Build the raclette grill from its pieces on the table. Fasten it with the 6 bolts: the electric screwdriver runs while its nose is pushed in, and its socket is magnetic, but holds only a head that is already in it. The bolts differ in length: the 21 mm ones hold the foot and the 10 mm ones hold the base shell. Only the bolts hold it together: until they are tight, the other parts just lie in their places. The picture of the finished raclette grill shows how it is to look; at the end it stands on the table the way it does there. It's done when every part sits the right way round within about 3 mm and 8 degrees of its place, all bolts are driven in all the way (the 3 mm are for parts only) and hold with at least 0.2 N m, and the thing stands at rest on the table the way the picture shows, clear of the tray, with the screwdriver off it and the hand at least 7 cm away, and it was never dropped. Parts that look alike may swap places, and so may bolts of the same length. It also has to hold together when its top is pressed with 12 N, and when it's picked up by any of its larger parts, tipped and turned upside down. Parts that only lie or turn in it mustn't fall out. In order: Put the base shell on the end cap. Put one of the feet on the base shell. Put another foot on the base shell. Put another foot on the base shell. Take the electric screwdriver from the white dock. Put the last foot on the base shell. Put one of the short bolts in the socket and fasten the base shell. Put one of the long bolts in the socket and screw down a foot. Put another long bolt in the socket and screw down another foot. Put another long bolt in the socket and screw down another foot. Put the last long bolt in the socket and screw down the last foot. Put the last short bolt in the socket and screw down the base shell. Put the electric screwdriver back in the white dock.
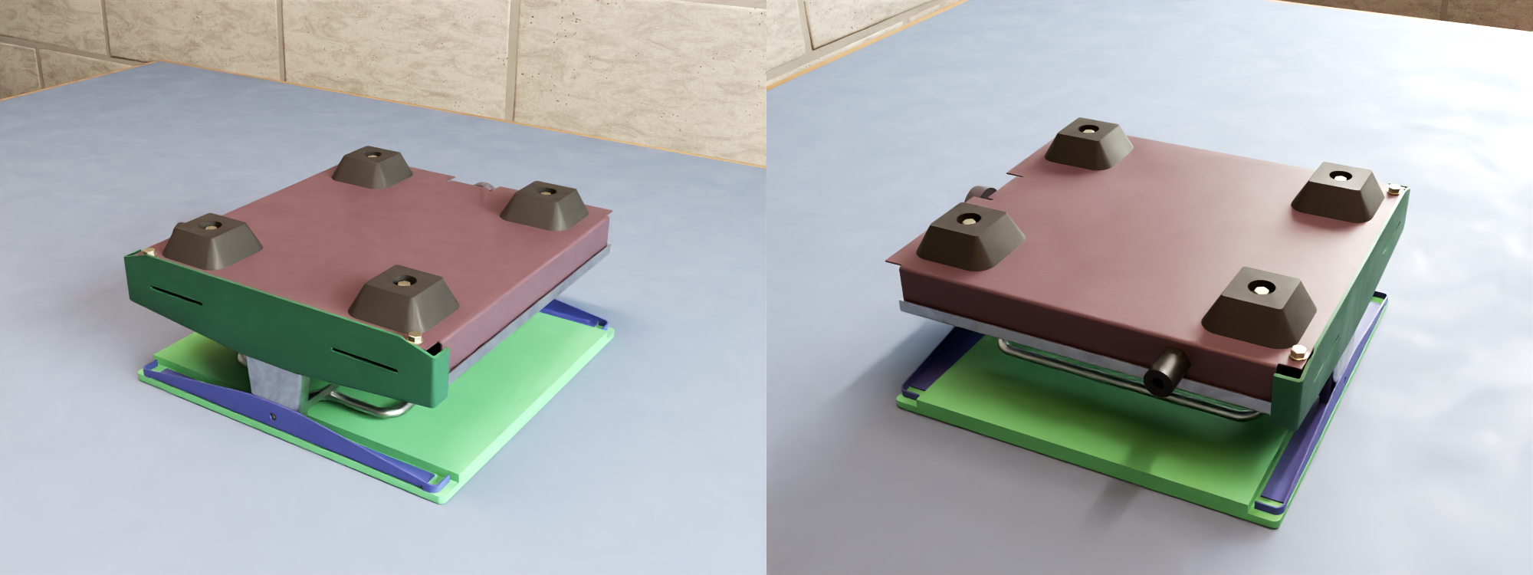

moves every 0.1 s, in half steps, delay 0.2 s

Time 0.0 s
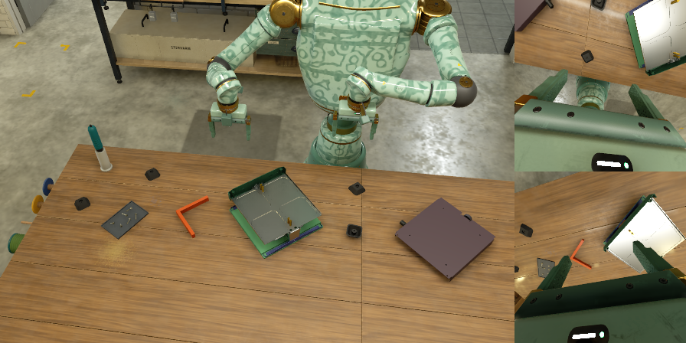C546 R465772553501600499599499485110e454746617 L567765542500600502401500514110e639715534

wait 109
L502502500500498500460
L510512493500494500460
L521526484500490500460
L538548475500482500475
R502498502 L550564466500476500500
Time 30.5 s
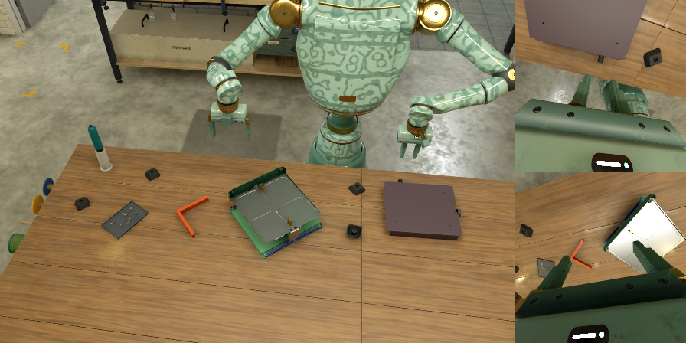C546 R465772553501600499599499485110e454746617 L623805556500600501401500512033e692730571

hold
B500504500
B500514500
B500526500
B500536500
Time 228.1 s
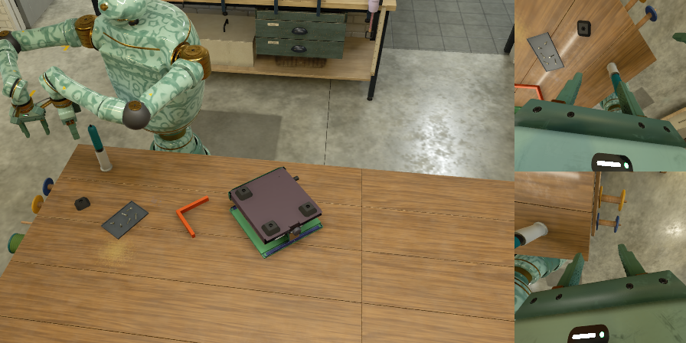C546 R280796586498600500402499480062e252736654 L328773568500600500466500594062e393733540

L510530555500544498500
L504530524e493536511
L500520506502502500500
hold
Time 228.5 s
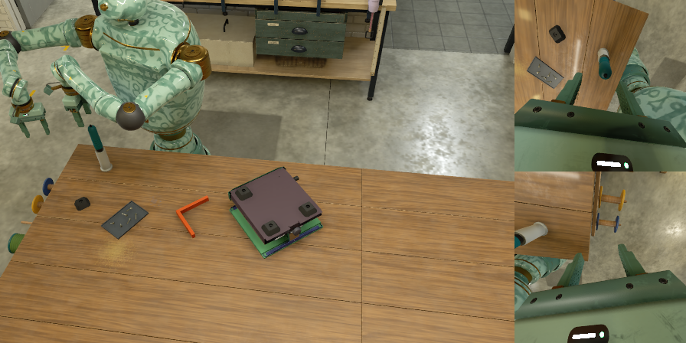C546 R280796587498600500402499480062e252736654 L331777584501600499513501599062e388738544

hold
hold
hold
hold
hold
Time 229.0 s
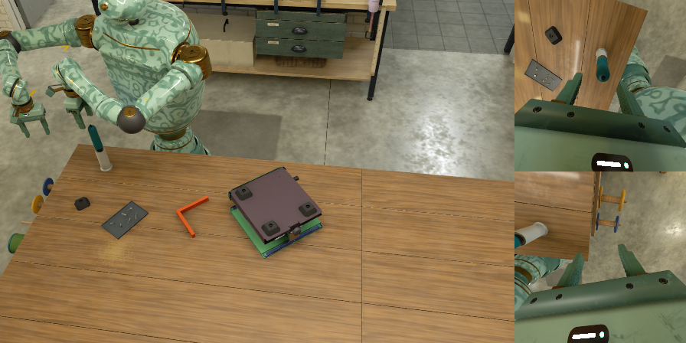C546 R280796586498600500402499480062e252736654 L331779585501600499514500599062e388742545

hold
hold
hold
hold
L502500502
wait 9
L500500500500500500492
L502504504
L507512508
L511526511
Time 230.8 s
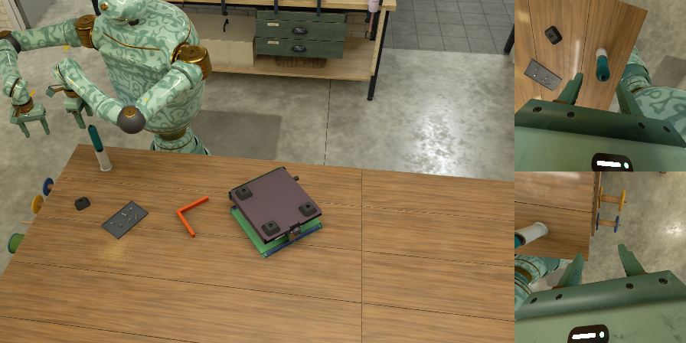C546 R280796586498600500402499480062e252736654 L331779585501600499514500599054e388742544

L513538511
L509552507
L502562504e509560511
L500566502
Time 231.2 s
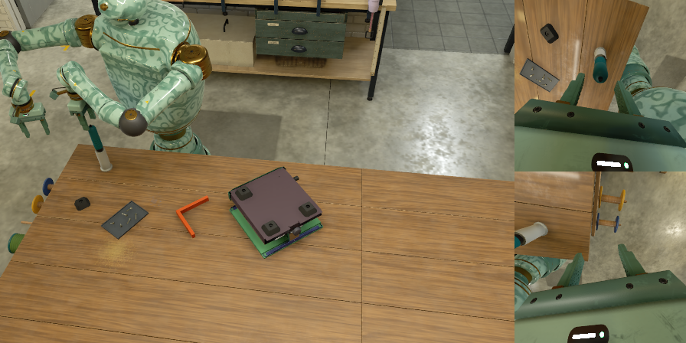C546 R280796586498600500402499480062e252736654 L333784587501600499514500599054e389746545

L502564502
L502556500
L502544500e511546513
L500530500
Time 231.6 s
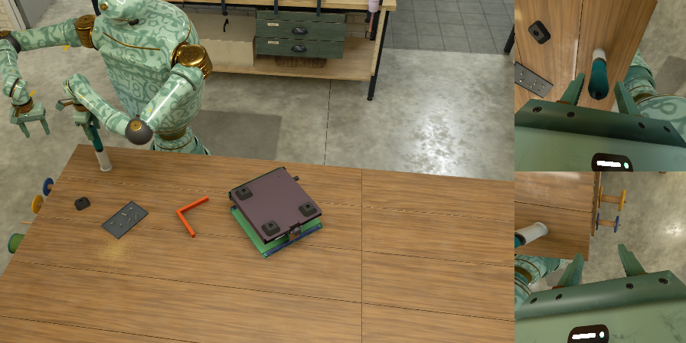C546 R280796586498600500402499480062e252736654 L333798587502600500514500599054e391758547

L500518502
L500508502
hold
L500500500
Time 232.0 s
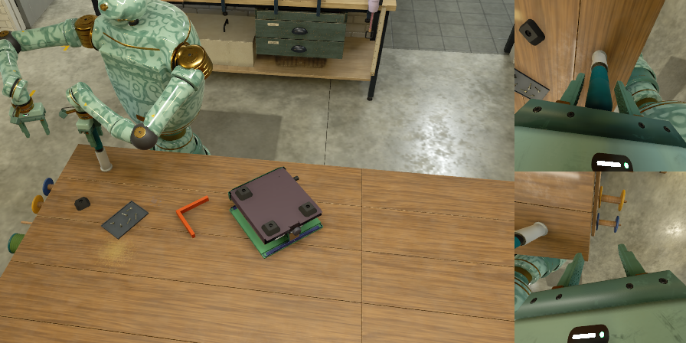C546 R280796586498600500402499480062e252736654 L333806587502600500514500599054e392765549

L500500500500500500460
L500498500500500500460
L500498500500500500460
L502500506500500500490
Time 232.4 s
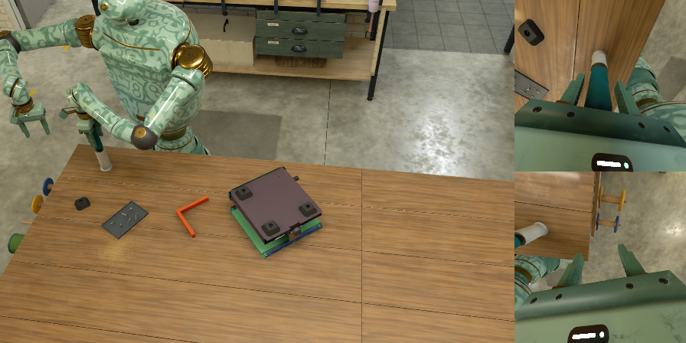C546 R280796586498600500402499480062e252736654 L333806587501600500514500599049e392766550

L502500506500500500490
L502500506502500500490
hold
hold
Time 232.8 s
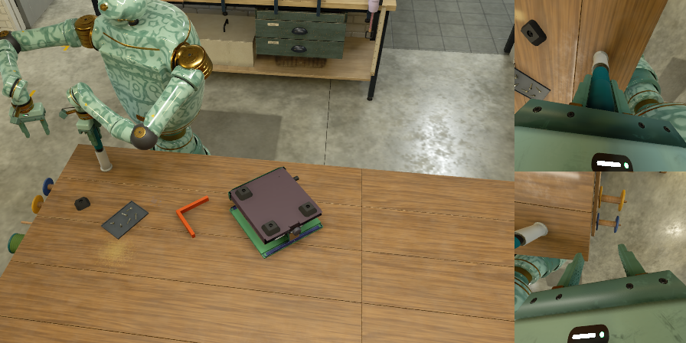C546 R280796586498600500402499480062e252736654 L333806587501600498514502599032e392765549

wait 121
R504498498500500500514 L502496506
R511496491500498500500 L502486506
R520494478500496500500 L502468506
R531492464500494500500 L502442504
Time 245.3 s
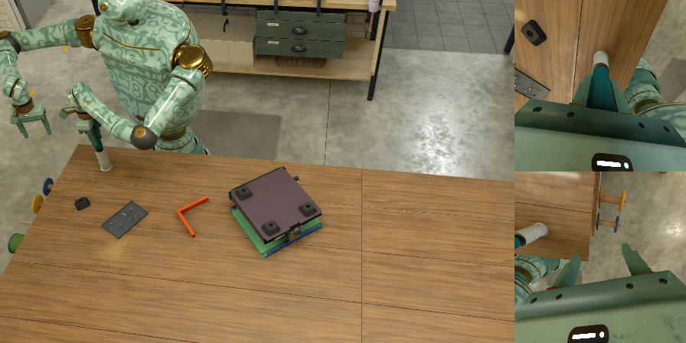C546 R280796586499600501402499480076e252736654 L333806587501600498514502599032e392765549

R539492453500494500500 L500422500e485436483
R542494447500492500500 L498410498
R544496445498492500500 L498408498
R546498446498492500500 L500406500e489418489
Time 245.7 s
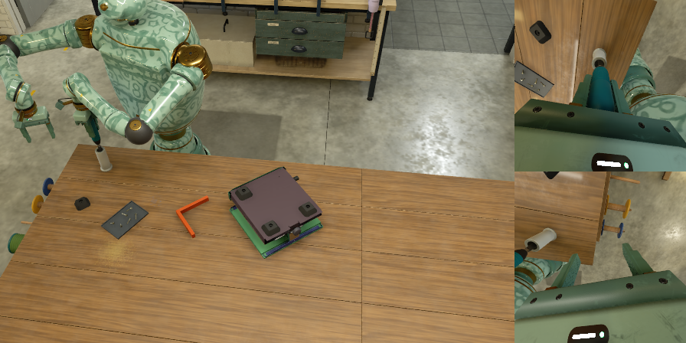C546 R287794578499600501403499476076e253736645 L333793587501600499514500599032e390756547

R546498448498492500500 L513418489
R544500445500492500500 L539444463
R544502443500492500500 L563472437
R544502443498490500500 L575486426e586498449
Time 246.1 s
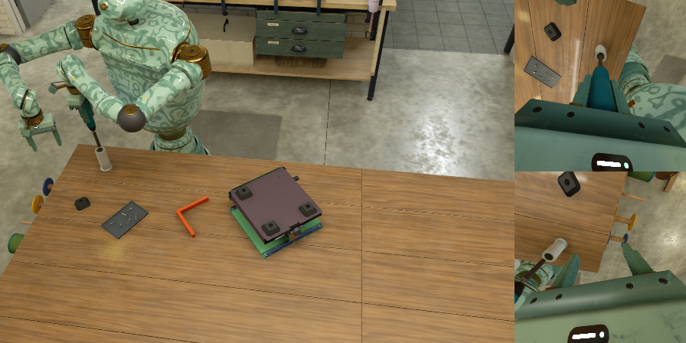C546 R296794566499600500405499470076e258736631 L335776586501600499514501599032e389740543

R542506445498490500500 L579488424
R540514447498492500500 L578486422
R538522449498492500500 L578486422e606482466
R539530453500490500500 L578488422
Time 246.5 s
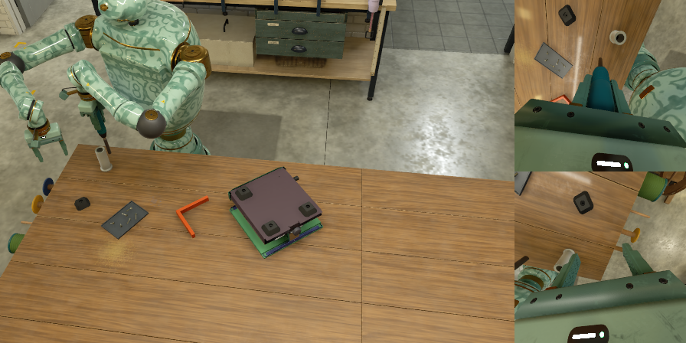C546 R305795554499600500407499464076e266737618 L351772570501600500514500599032e406737533

R535538459500490500500 L577488424
R530544468498490500500 L579486424e608484492
R522552474498490500500 L581484424
R517556481498492500500 L580484422
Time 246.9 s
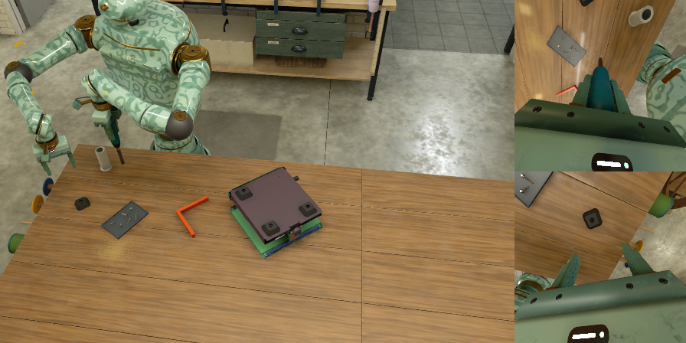C546 R313803544499600501410499457076e275740608 L367770554501600500514500599032e428735528

R513564485498492500500 L578488422e597488511
R509566487498492500500 L576486422
R509564489498492500500 L575484424
R509562491498492500500 L576484422
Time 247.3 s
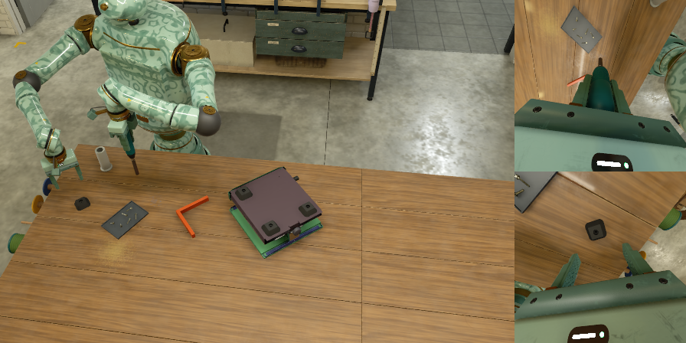C546 R317816540498600500412499452076e281747604 L383767538501600500514500599032e450732529

R508562495500492500500 L578486420e566492525
R506554498 L576486422
R504542498e514532503 L567486433
R502528500 L549490452
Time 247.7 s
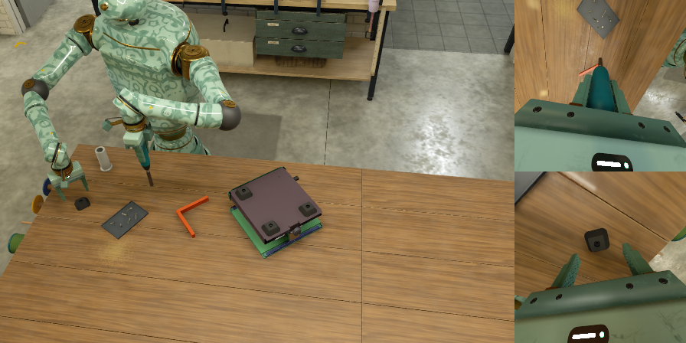C546 R319829538498600500415499447076e287754602 L399764521501600500514500599032e465731534

R500518500 L530492470
hold
L504496500
hold
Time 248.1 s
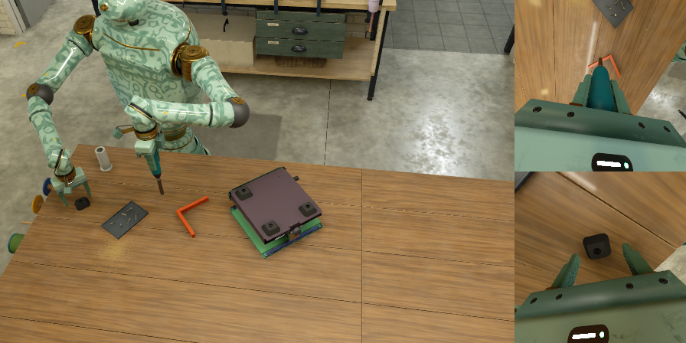C546 R319835538498600500415499447076e289759602 L408763512501600499514501599032e472731537

hold
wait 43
R502502502500500500492
R504510504
R509518507498498498500
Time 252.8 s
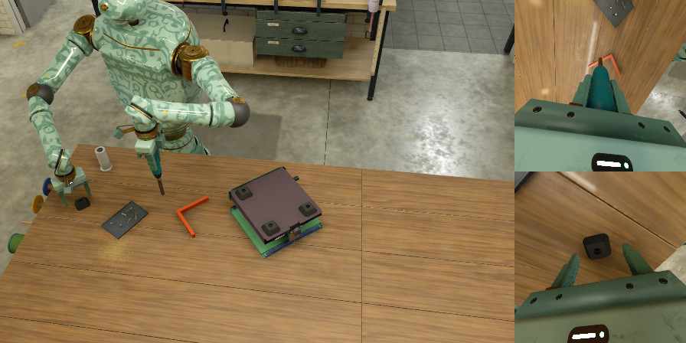C546 R319835538498600500415499447076e289759602 L409763512501600499514501599032e472731537

R507526508
R502528504
R502522502
R502512500
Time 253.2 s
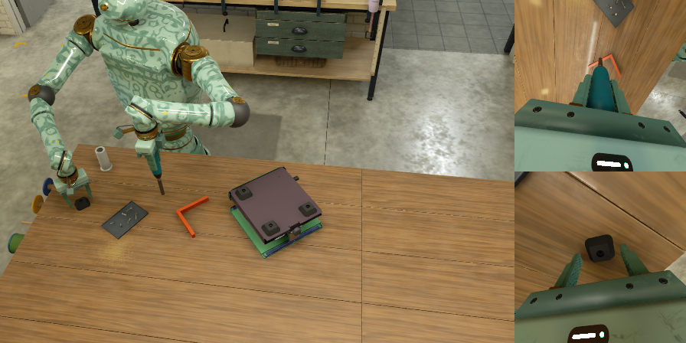C546 R320838539499600499416499446068e290762603 L409763512501600499514501599032e472731537

R500504500
hold
R500498502500500500476
hold
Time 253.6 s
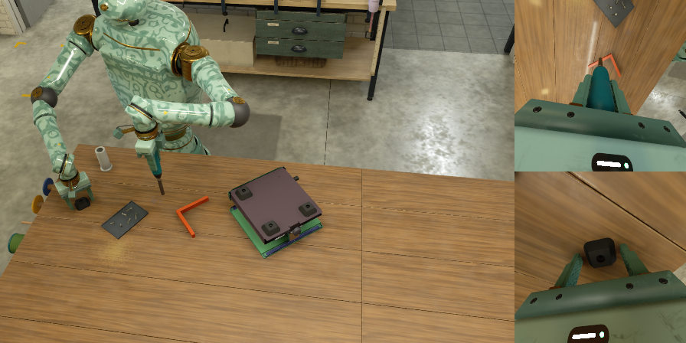C546 R320842539499600499416499446068e291764603 L409763512501600499514501599032e472731537

hold
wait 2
R500500500500500500494
hold
hold
